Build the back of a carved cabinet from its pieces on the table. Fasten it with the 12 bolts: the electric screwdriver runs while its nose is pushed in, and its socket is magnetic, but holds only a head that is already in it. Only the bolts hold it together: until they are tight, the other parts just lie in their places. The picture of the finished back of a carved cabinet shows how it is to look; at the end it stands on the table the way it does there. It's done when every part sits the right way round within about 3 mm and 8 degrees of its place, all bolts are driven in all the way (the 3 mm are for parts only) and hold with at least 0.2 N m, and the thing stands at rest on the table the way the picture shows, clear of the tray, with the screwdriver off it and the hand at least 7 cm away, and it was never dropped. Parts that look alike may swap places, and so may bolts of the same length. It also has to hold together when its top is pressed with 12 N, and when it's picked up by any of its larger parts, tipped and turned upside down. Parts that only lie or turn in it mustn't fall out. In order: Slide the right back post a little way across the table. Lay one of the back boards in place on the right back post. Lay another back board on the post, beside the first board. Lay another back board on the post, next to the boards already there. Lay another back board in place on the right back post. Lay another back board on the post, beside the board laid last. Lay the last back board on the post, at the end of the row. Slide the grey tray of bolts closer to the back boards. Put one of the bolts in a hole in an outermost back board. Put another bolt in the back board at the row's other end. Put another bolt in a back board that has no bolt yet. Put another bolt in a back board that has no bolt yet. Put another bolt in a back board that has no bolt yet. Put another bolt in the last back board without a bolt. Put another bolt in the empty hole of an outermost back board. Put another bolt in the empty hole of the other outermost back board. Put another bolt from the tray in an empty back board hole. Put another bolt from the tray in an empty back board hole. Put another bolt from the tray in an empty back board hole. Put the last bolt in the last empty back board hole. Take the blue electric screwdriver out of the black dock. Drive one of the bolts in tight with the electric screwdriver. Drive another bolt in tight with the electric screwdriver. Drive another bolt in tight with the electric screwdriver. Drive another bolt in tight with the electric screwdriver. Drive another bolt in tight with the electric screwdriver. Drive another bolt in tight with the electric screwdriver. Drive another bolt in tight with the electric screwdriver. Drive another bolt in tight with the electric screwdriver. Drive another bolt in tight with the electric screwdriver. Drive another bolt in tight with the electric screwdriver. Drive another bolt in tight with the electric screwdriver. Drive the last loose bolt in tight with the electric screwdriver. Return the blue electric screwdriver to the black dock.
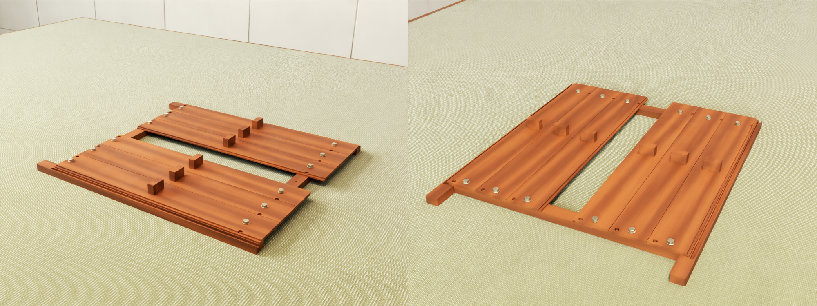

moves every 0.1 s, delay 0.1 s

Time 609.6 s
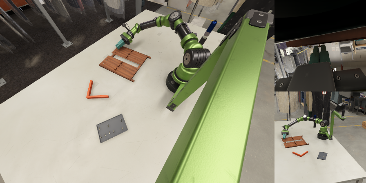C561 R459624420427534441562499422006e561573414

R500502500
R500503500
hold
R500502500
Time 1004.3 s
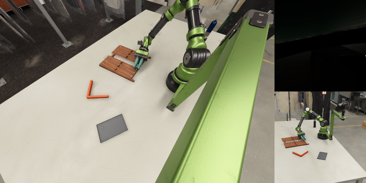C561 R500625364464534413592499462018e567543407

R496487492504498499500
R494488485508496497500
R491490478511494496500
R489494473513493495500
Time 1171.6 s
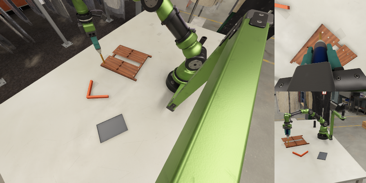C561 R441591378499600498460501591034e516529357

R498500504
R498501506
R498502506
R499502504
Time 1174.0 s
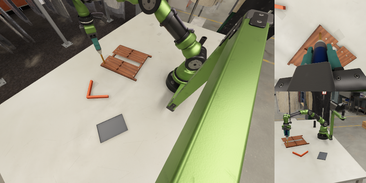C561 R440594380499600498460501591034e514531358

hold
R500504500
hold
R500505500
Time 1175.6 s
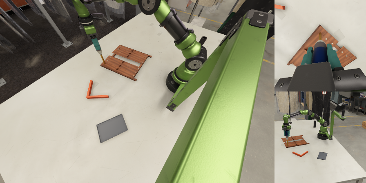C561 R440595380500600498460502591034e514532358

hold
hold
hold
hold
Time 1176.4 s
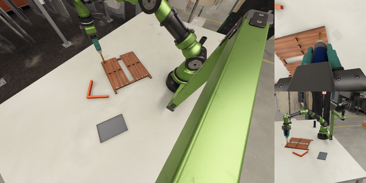C561 R439595381499600500458499591034e514531358

R500505494497502500500
hold
hold
hold
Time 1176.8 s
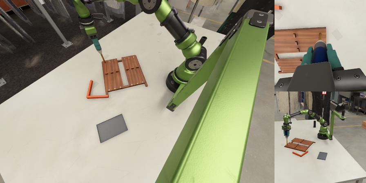C561 R439595381499600501460498592034e514531358

hold
hold
hold
hold
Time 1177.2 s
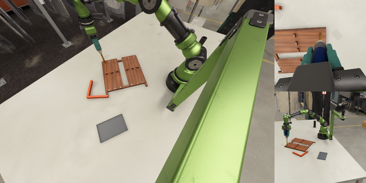C561 R439595381499600502460498592034e514531358

hold
hold
hold
hold
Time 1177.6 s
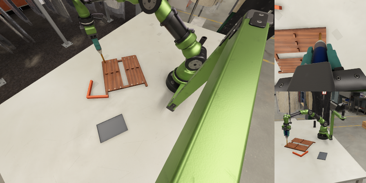C561 R439595381499600502460498592034e514531358

hold
hold
hold
R501503495
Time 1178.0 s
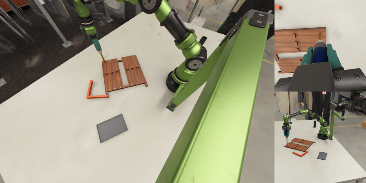C561 R439595381499600502460498592034e514531358

R501501496
R504500500492500502500
R507499506487500505500
R510501511484500507500
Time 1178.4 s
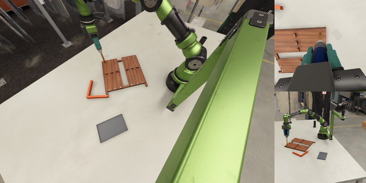C561 R440594383496600497460501592034e515530359

R511503513482500507500
R511504514481499508500
R511506514481499508500
R510505511483499508500
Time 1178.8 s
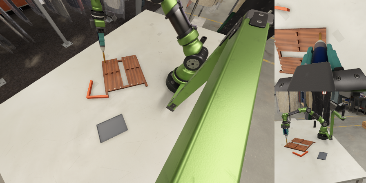C561 R445595391483595475459516590034e523528369

R509504508485499507500
R506498503490499504500
R502493498495499500500
R498489493502499497500
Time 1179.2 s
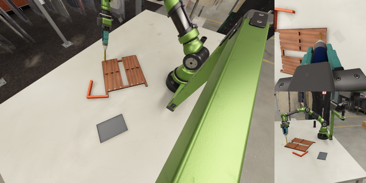C561 R448596394476589461457526586034e527529378

R496489494509501494500
R494489491513501492500
R494492489515500491500
R493493488516499491500
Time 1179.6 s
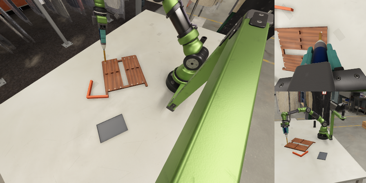C561 R446592391485595474459518589034e524528373

R493495488516500491500
R494498490513500492500
R496499493510500495500
R498499497505500497500
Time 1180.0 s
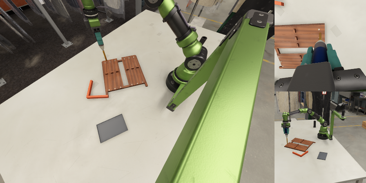C561 R444591387497600495460504592034e518529363

hold
R500499500500500500500
hold
hold
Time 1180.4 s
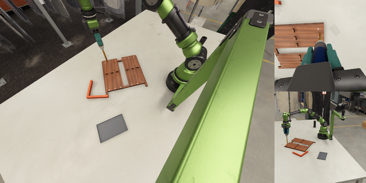C561 R443591386499600498460501592034e517529361

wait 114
R502499500
R506498501
R508498501
R508501501500500501500
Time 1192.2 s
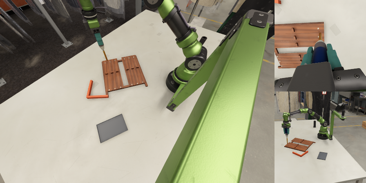C561 R444591386499600498460501592034e518528361

R506502501
hold
hold
hold
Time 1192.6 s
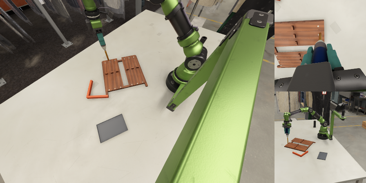C561 R447591387498600498460501592034e521525361

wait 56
R501499499
R503500498
R504500498
R505500497
R505501497
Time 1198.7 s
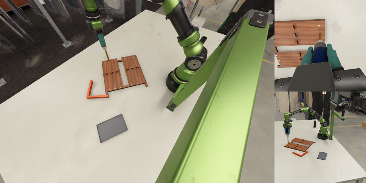C561 R448592386498600498460501592034e521524361

R503502498
R501503500
R500503500
R500503500
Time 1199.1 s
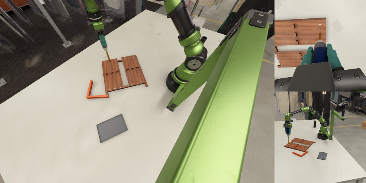C561 R449593385498600498460501592034e523523360

R500502500
R500503500
R500504500
R500504500
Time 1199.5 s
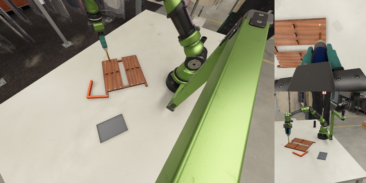C561 R449593385498600498460501592034e522523360

R500504500
hold
R500504500
hold
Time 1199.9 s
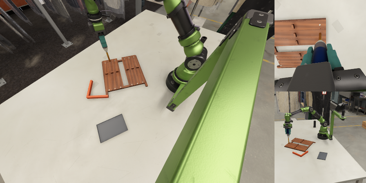C561 R449594385498600498460501592034e522523360

hold
R500504500
R500505500
hold
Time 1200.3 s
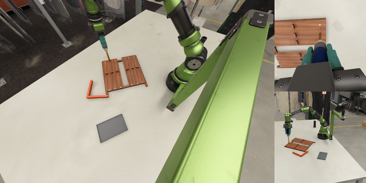C561 R449594385498600498460501592034e522523360

hold
hold
R500505501
hold
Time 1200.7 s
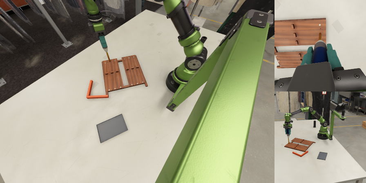C561 R449594385498600498460501592034e522523360

hold
hold
R500505500
hold
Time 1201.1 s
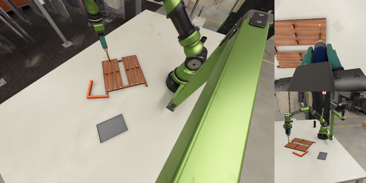C561 R449594385498600497460501592034e522524360

hold
hold
hold
R500505500
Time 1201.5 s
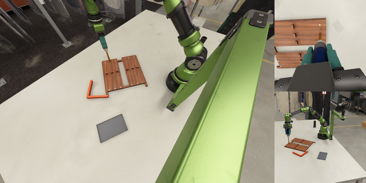C561 R449595385498600498460501592034e522524360

hold
hold
hold
R500505500
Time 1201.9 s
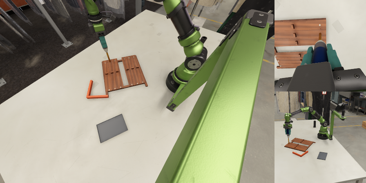C561 R449595385498600498460501592034e522524360

R500505500500500500500
hold
hold
hold
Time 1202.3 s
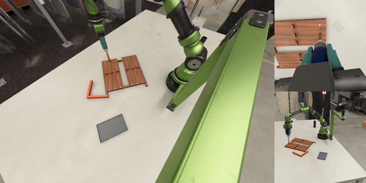C561 R449595385498600498460501592034e522524360

hold
hold
hold
hold
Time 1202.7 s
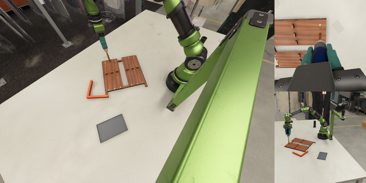C561 R449595385498600498459501591034e522524360

hold
hold
hold
hold
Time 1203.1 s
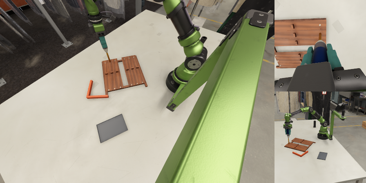C561 R449595385498600498460501592034e522524360

hold
hold
hold
R500502500
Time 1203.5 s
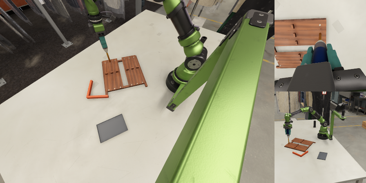C561 R449595385498600498460501592034e522524360

R501500500500500501500
R507500502499500505500
R513500503498500511500
R518501504497500515500
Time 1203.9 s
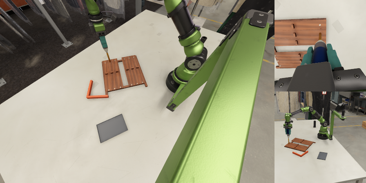C561 R450594386495600497460501592034e524522361

R520502505496500516500
R521504505496500517500
R521505504497500517500
R519504504497500514500
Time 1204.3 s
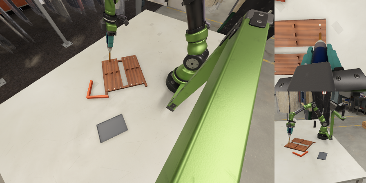C561 R458595388470595491460496592034e541512362

R516502504498500510500
R509497502499500505500
R502492500500500500500
R496490498501499493500
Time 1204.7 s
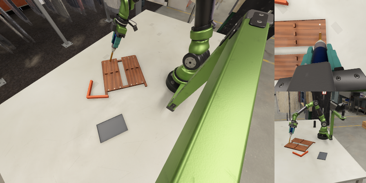C561 R464596389455588488462492592034e550508362

R491489498502499488500
R488491498503500485500
R488492498504501483500
R487494497505500482500
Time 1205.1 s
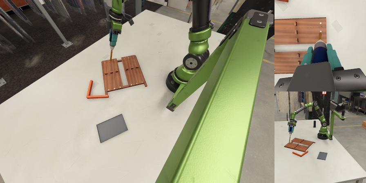C561 R461592388469595491460496591034e544510361

R487496497504500483500
R489498498503500486500
R492499499502500490500
hold
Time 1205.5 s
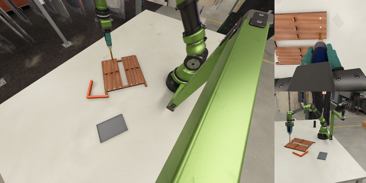C561 R456591387494600496460501591034e531517361

R499500499501500499500
hold
R500499500
hold
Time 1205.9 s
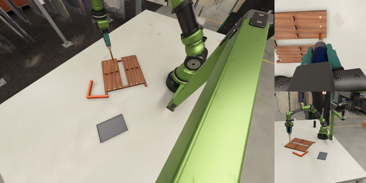C561 R455591387498600498460501591034e528519361

hold
hold
hold
hold
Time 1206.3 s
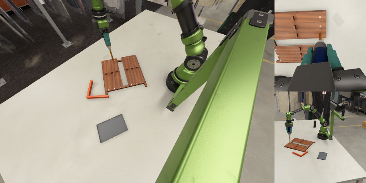C561 R455591387498600498460501591034e528519361

hold
hold
hold
hold
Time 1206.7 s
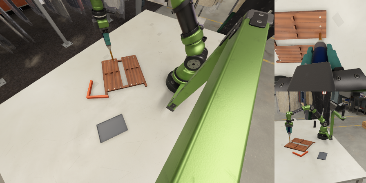C561 R455591387498600498460501591034e528519361

hold
hold
hold
hold
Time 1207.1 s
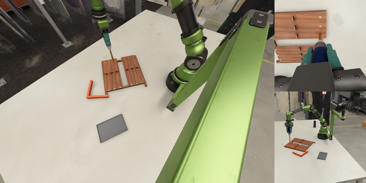C561 R455591387498600498460501591034e528519361

hold
hold
hold
hold
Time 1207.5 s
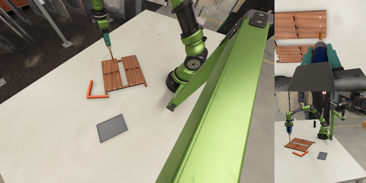C561 R455591387498600498460501591034e528519361

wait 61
R501500501
R503500502
R504501502
R505502502
R504503502
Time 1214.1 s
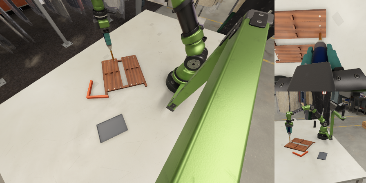C561 R456591387498600498460501591034e529519361

R502502501
R500502500
R500503500
R500504500
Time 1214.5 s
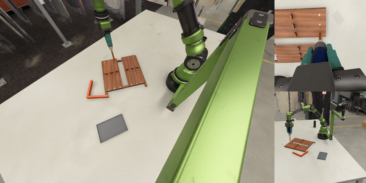C561 R457593388498600498460501591034e529518361

R500505500
R500505500
R500505500
R501505500
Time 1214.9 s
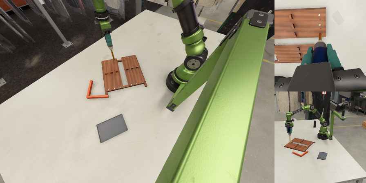C561 R457593388498600498460501591034e529518361

hold
R500504500
R500504500
hold
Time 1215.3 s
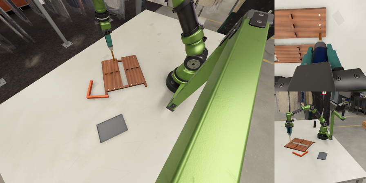C561 R457594388498600498460501591034e529518361

hold
R500504500
hold
R501504500
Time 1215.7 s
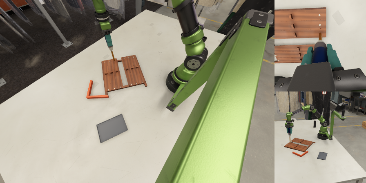C561 R457594388498600498460501591034e529519361

R501504500
hold
hold
R500504500
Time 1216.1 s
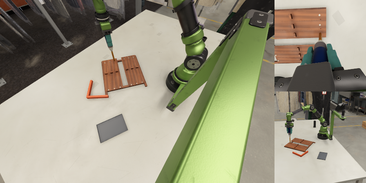C561 R457594388498600498460501591034e529518361

R500505500
hold
hold
hold
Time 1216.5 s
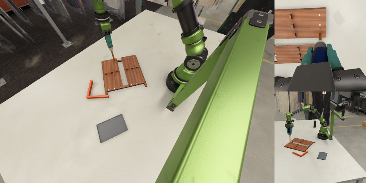C561 R457594388498600498460501591034e529519361

hold
R500505500
hold
hold
